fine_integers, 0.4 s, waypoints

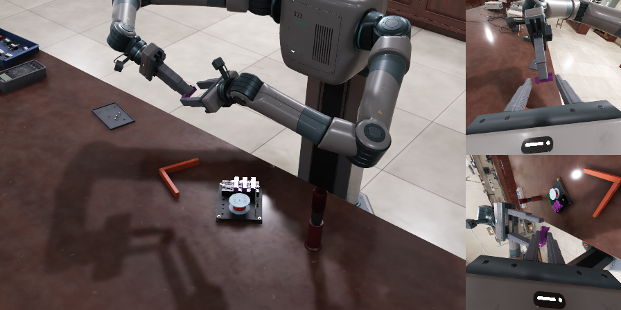R 546 -156 262, -15 88 -46, -28 -48 -83, 18. L 549 -130 270, -16 -87 -46, -95 0 32, 64. Base. Camera 1709 943 1217, -63 -50 -60, -63 77 2
54553,-15578,26247,-20506,1993,3384,1835,54903,-12968,27001,16281,-13436,6285,6446,0,0,0

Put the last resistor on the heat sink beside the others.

54557,-15564,26255,-20504,1991,3383,899,54612,-14194,26345,16347,-13510,6253,6446,0,-11,3
